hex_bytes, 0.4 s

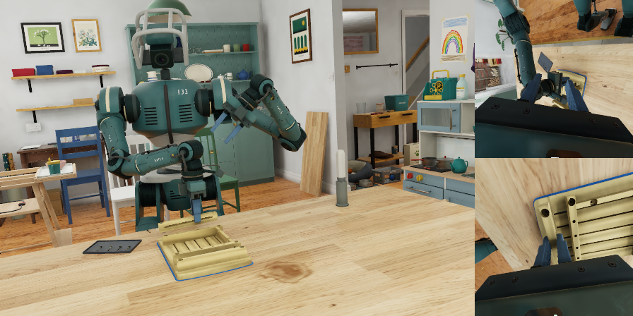R -156 381 1253, -1 100 0, 34 0 -94, 13. L -66 143 1369, -70 71 -8, 71 70 9, 48. Base. Camera 447, -1 16 99, 100 8 0

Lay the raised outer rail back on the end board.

8107FC80E8007A77FFFFF800800800800800800914800800800
